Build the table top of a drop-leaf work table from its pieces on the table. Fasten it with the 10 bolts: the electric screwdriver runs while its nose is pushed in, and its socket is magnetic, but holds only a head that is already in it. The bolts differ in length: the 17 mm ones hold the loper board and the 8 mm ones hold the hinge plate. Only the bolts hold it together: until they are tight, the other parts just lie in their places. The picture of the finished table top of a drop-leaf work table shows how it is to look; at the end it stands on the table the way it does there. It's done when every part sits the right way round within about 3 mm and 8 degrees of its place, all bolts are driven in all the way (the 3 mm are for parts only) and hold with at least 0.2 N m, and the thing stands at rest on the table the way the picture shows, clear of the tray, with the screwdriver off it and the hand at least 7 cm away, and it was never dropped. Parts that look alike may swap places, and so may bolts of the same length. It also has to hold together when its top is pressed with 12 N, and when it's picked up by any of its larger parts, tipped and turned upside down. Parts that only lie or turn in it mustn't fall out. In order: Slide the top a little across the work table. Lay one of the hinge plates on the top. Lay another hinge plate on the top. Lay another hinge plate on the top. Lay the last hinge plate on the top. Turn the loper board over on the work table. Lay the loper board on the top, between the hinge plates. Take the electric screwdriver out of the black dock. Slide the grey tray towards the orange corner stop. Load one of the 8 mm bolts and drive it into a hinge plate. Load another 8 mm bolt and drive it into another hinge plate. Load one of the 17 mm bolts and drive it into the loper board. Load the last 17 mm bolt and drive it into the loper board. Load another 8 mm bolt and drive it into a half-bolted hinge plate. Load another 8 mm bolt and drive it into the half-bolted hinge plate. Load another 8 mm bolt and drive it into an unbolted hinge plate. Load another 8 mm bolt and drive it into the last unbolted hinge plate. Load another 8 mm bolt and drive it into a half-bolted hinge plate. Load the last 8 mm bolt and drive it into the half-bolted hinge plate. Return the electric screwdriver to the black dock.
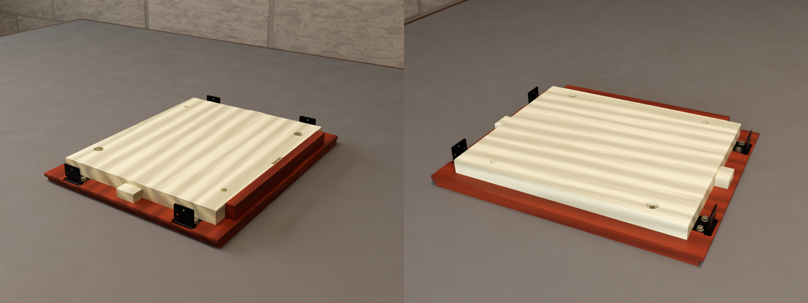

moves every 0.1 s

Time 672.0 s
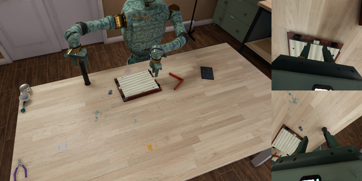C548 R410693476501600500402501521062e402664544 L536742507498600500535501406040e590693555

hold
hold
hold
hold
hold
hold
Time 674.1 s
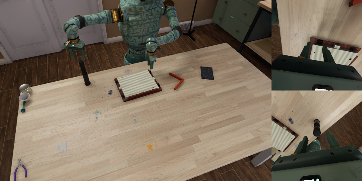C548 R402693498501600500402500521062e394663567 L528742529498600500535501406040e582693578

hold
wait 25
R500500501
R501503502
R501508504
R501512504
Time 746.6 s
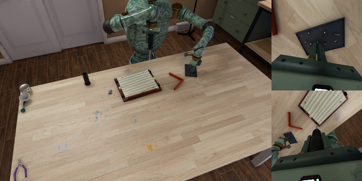C548 R525679519501600501402501521033e457649524 L616755529500600499563500577007e648691593

L500506501
L500504500
L500502500
L500501500
L500501501
hold
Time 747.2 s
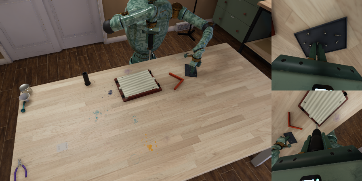C548 R525679520501600501402501521033e457649524 L616757529500600499563501577006e648693593

hold
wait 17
L500501501500500500504
L500500501500500500504
L500498501
L499498501500500500497
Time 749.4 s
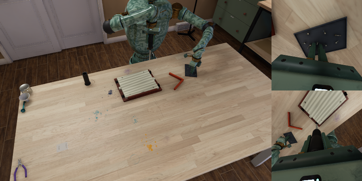C548 R525679519501600501402500521033e457649524 L616757529500600499563501577010e648692593

L498498502
L498499503
L498500502
L499501501
L500501500
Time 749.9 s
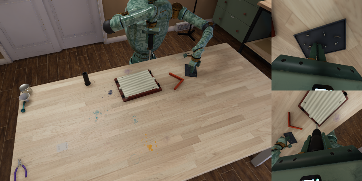C548 R525679520501600501402501521033e457649524 L615757530500600499563501577004e648692593

hold
hold
hold
L500500500500500500495
hold
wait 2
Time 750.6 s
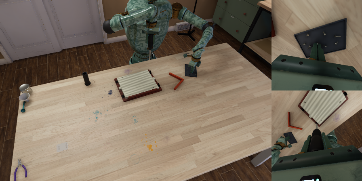C548 R525679520501600501402501521033e457649524 L615757530500600499563501577002e648693593

hold
hold
hold
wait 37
L500499501
L500495501
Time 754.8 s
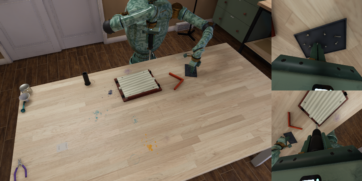C548 R525679520501600501402501521033e457649524 L615757530500600499563501577002e648692593

L498490500500499502500
L493484500500497506500
L486483499501494512500
L478484498502490520500
L471486497503487527500
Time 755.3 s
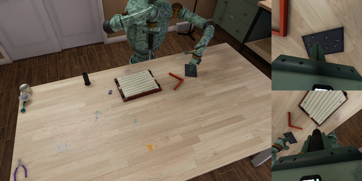C548 R525679520501600501402501521033e457649524 L609750529483599500555510583002e649691594

L468487496503486529500
L468486495504485529500
L468485495505483530500
L469485495505483530500
L470485495505483529500
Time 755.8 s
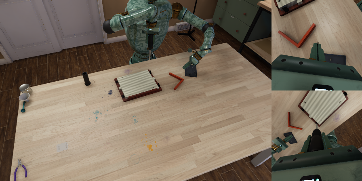C548 R525679519501600501402501521033e457649524 L592743527436577495520523595002e649697598

L470484495506482529500
L470484494507482528500
L472484493508482528500
L473484494508482527500
L477486495507485522500
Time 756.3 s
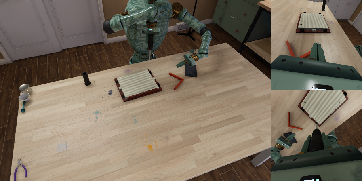C548 R525679519501600501402501521033e457649524 L577734523411539477479510597002e648708604

L484490496505489516500
L491494498503493510500
L496497500501497505500
hold
hold
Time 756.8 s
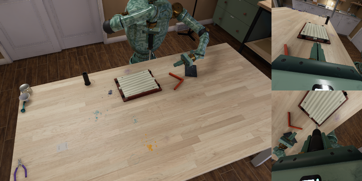C548 R525679520501600501402501521033e457649524 L572731521409525468467500594002e647712606

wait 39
R501498501
R506498501
R515498501500499500500
R527498501500498500500
R537498502500498500500
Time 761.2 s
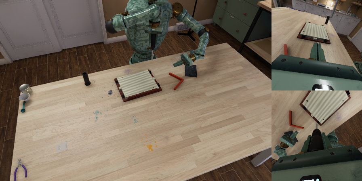C548 R531679520500600501402500519033e463648524 L572731521409525468467500594002e647712606

R543498502499498500500
R545498502499497499500
R546498502499497499500
R546499502
R546500501499498500500
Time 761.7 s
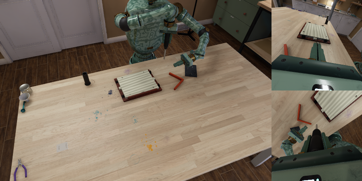C548 R555679520500600501401500515033e486646526 L572731521409525468467500594002e647712606

R544502501
R538505501499498499500
R529507501
R516507501
R507505500
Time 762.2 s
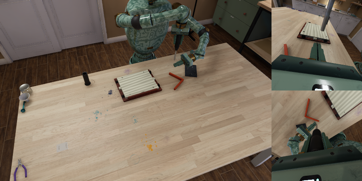C548 R573682521500600500401500512033e503647532 L572731521409525468467500594002e647712606

hold
hold
hold
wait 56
R500501501
R500505501
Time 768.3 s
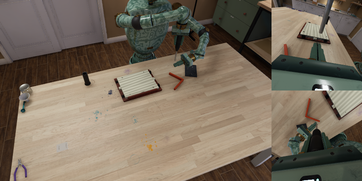C548 R573683521500600500401500512033e504648532 L572731521409525468467500594002e647712606

R500510501
R500513502
R500512502
R499509501
R499506501
